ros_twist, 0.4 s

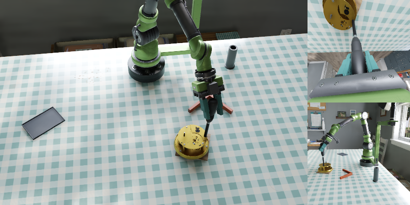R 461 188 981, 56 16 -82, -28 96 0, 39. Camera 1229 -98 1974, -64 7 -76, 11 99 0

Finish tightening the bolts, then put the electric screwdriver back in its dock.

twist: {linear: {x: 0.001, y: 0.001, z: 0.008}, angular: {x: 0.00, y: 0.00, z: 0.00}}
gripper: {position: 0.029}
